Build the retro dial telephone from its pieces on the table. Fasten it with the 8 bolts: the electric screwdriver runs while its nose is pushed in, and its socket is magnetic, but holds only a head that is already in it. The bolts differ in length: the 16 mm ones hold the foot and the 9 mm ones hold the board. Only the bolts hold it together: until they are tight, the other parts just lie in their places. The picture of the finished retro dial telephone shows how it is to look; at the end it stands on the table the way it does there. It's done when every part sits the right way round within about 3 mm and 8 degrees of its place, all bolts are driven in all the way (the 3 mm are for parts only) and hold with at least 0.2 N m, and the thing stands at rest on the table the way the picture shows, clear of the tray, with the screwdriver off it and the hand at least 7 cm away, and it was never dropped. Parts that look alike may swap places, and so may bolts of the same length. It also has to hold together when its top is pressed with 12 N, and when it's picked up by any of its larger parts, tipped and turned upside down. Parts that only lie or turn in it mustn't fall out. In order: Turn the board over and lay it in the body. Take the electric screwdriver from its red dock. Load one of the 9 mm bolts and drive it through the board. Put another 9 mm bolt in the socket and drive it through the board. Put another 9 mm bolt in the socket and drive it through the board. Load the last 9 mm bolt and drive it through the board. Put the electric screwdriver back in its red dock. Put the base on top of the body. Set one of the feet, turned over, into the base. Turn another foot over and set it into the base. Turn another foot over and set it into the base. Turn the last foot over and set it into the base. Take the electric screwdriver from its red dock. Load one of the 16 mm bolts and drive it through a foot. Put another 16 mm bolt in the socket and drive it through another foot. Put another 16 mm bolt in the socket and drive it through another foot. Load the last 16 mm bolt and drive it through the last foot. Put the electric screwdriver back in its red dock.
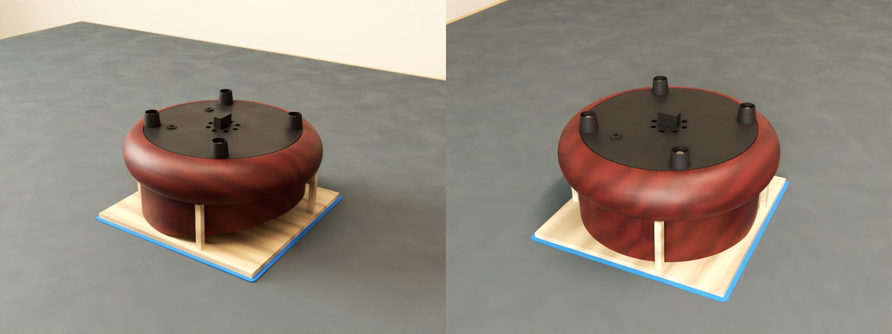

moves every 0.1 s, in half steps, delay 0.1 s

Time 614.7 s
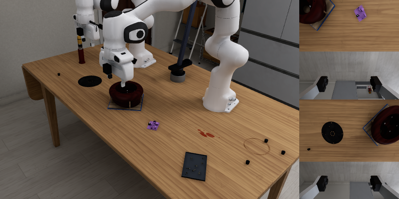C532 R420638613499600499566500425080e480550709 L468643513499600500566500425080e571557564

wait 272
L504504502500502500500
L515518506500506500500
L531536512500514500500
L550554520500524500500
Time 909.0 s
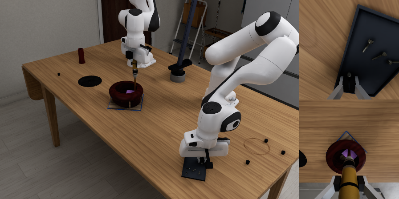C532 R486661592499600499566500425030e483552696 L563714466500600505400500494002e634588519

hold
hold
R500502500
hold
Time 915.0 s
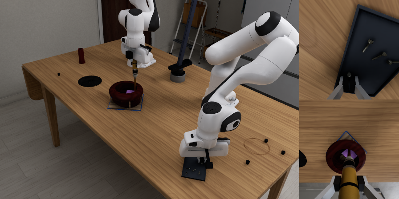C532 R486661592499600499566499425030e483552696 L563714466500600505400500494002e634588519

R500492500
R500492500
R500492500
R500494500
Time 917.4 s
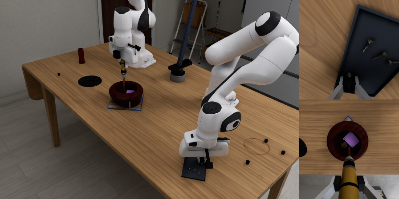C532 R470656581499600499566500425030e479554688 L563714466500600505400500494002e633588519

R490498493
hold
hold
hold
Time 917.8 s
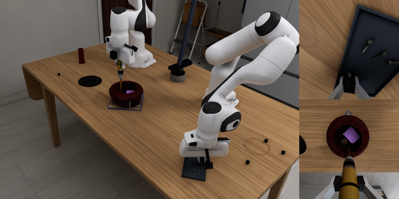C532 R467656579499600499566500425030e478555687 L563714466500600505400500494002e634588519

hold
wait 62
R505498504
R521500514502500499500
R535500524
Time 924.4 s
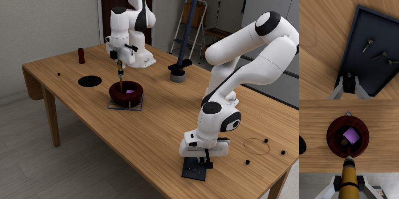C532 R468656579499600499566500425030e478555687 L563714466500600505400500494002e634588519

R540502530502500499500
R541502532
R541504532503500498500
R542502529
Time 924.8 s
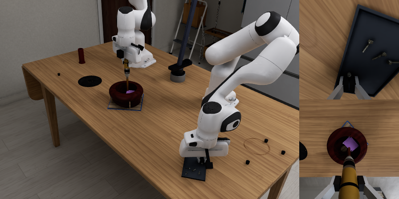C532 R476657586500600500566500425030e480553691 L563714466500600505400500494002e634588519

R535502524503500498500
R529500518
R520502513
R515500506
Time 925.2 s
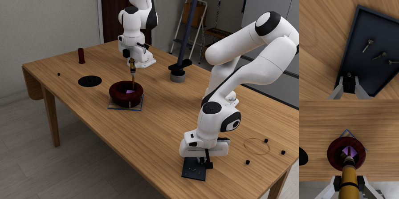C532 R483658590501600501566500425030e483552695 L563714466500600505400500494002e634588519

R508500504
hold
R500498500
hold
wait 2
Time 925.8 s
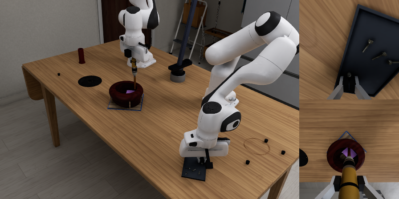C532 R484658591502600501566500425030e483552696 L563714466500600505400500494002e634588519

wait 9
R500502500
R501504502
R501504502
hold
hold
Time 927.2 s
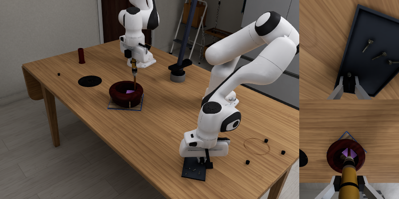C532 R485659591502600502566500425030e483552695 L563714466500600505400500494002e634588519

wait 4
R500500500
R500502500
hold
hold
hold
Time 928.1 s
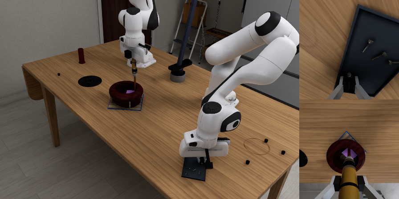C532 R485659591502600502566500425030e483552695 L563714466500600505400500494002e634588519

R500500500
R500502500
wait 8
R500500500
R500502500
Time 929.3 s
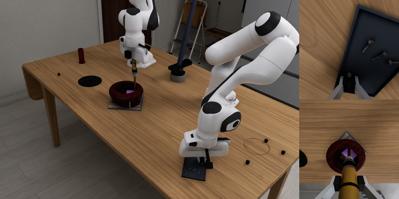C532 R485660591502600501566500425030e483552695 L563714466500600505400500494002e634588519

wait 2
R500500500
hold
R500502500
hold
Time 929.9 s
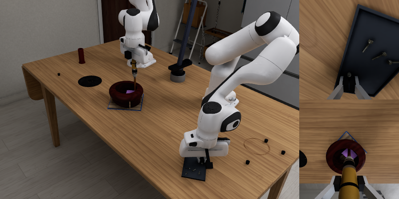C532 R485660591502600501566500425030e483552694 L563714466500600505400500494002e634588519

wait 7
R500500500
hold
hold
R500500500
hold
R500500500
hold
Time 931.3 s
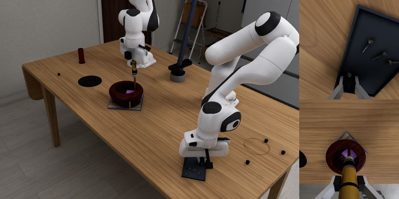C532 R485661591502600502566500425030e483552694 L563714466500600505400500494002e634588519

R500500500
R500500500499500498500
hold
hold
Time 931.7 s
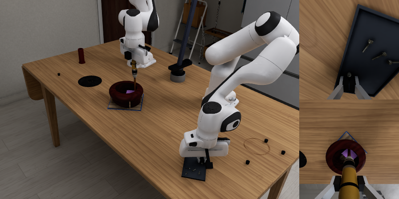C532 R485661591502600501566500425030e483552694 L563714466500600505400500494002e634588519

hold
hold
R502500499
hold
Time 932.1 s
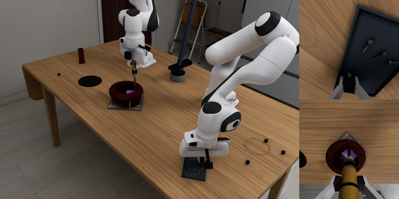C532 R485661591502600501566500425030e483552694 L563714466500600505400500494002e634588519

R502500499
hold
R500500500
hold
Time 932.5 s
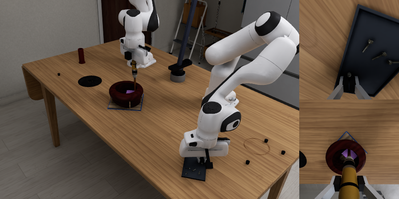C532 R485661591502600502566500425030e483552694 L563714466500600505400500494002e634588519

R500502500
hold
hold
hold
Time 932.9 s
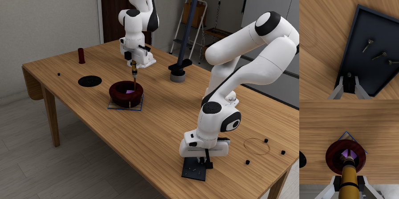C532 R485661591502600502566500425030e483552694 L563714466500600505400500494002e634588519

hold
R502500499
hold
hold
hold
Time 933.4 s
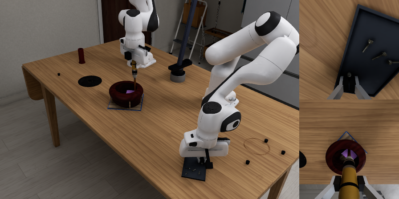C532 R485661591502600502566500425030e483552694 L563714466500600505400500494002e634588519

hold
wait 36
R502500499
hold
R502500496
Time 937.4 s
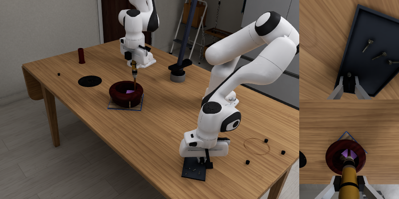C532 R485661591502600502566500425030e483552694 L563714466500600505400500494002e634588519

hold
R502500496
R503500498
hold
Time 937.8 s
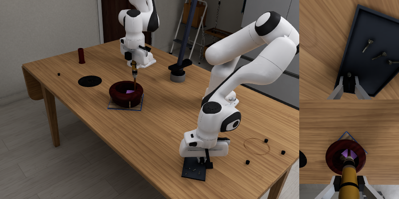C532 R485661591501600503566501425030e483552693 L563714466500600505400500494002e633588519

hold
hold
hold
hold
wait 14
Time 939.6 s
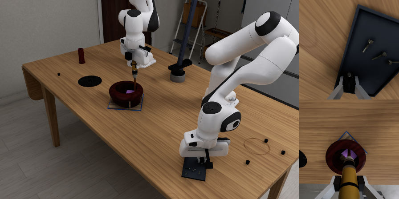C532 R485661591501600503566501425030e483552693 L563714466500600505400500494002e634588519

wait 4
R503502498
R505504496
hold
R505502496
R505502496
hold
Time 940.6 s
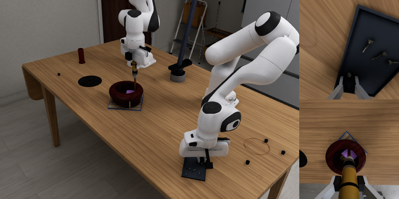C532 R485661590500600503566502425030e483553693 L563714466500600505400500494002e634588519

hold
R505502496
hold
hold
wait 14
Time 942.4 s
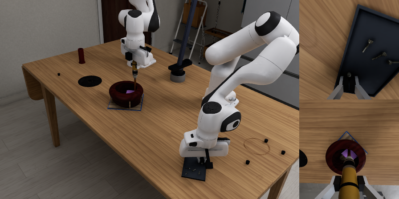C532 R485661590500600503566503425030e483553692 L563714466500600505400500494002e634588519

hold
hold
hold
hold
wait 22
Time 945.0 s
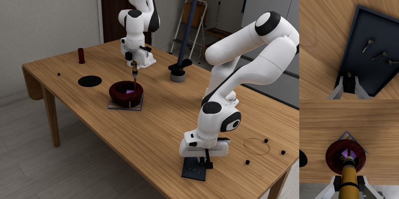C532 R485661590500600503566503425030e483553692 L563714466500600505400500494002e634588519

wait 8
R504504499
R503504500
hold
R502502499
R500504500
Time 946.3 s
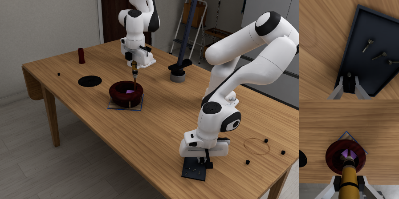C532 R485662590500600503566502425030e483553693 L563714466500600505400500494002e634588519

hold
R500504503
hold
hold
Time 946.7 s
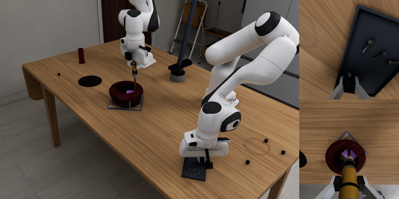C532 R485661591501600502566501425030e483552693 L563714466500600505400500494002e633588519

hold
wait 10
R501504502
hold
R500502503
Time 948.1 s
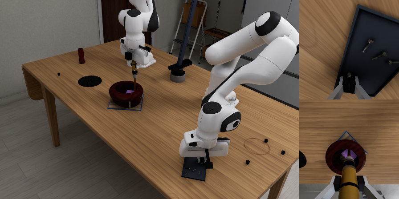C532 R485661591501600501566500425030e483552693 L563714466500600505400500494002e634588519

hold
hold
R500502500
R502502499
hold
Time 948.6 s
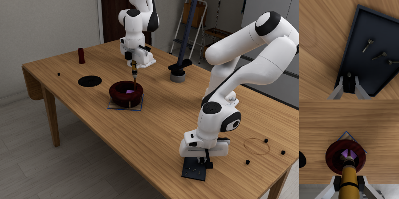C532 R485661591502600501566500425030e483552694 L563714466500600505400500494002e634588519

hold
R501502502
hold
R498502501
hold
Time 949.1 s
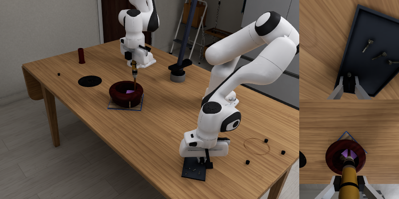C532 R485661591501600501566500425030e483552694 L563714466500600505400500494002e634588519

R500500497
hold
R503500498
R503500500
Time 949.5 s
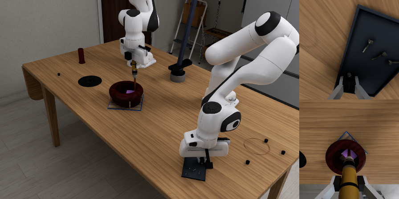C532 R485661591502600502566500425030e483552694 L563714466500600505400500494002e633588519

R501500502
R500500503
hold
R500498500
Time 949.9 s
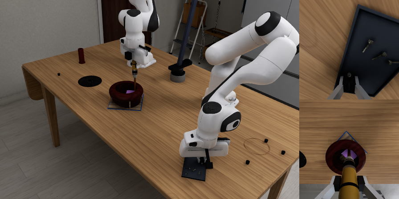C532 R485661591501600501566500425030e483552694 L563714466500600505400500494002e634588519

R500498497
hold
R503498498
R503498500
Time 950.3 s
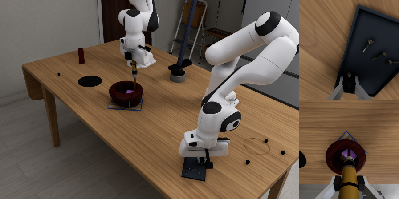C532 R485661591502600501566500425030e483552694 L563714466500600505400500494002e633588519

hold
R498496501
hold
hold
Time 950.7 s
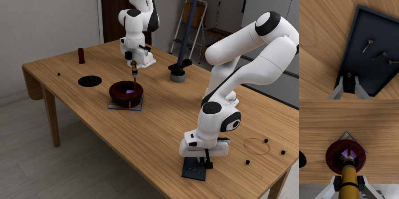C532 R485661591501600501566500425030e483552694 L563714466500600505400500494002e633588519

R500496497
R503496498
hold
hold
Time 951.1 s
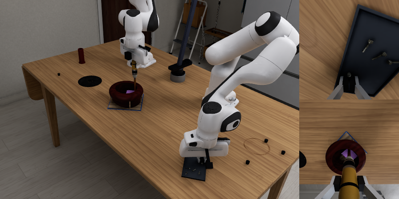C532 R485661591502600502566500425030e483552694 L563714466500600505400500494002e633588519

R501496502
R500494503
R498494501
R499496498
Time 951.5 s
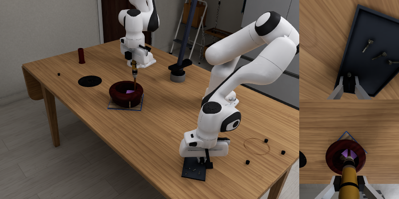C532 R485661591501600501566500425030e483552694 L563714466500600505400500494002e633588519

R500498497
hold
R503498500
hold
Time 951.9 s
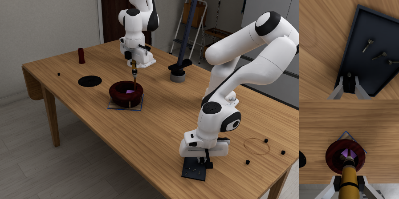C532 R485661591502600501566499425030e483552694 L563714466500600505400500494002e633588519

R501498502
R500498503
R498498501
hold
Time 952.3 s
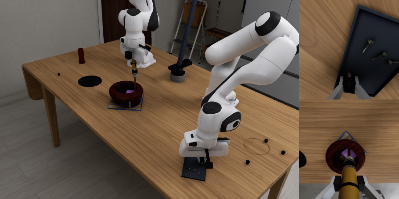C532 R485660591502600501566499425030e483552695 L563714466500600505400500494002e633588519

hold
R502498499
hold
R503498500
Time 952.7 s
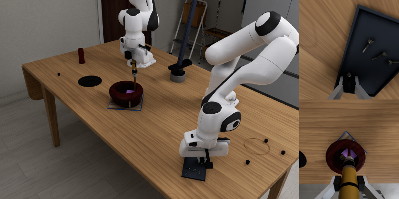C532 R485660591502600501566500425030e483552695 L563714466500600505400500494002e633588519

R501498502
R500498503
R498498501
hold
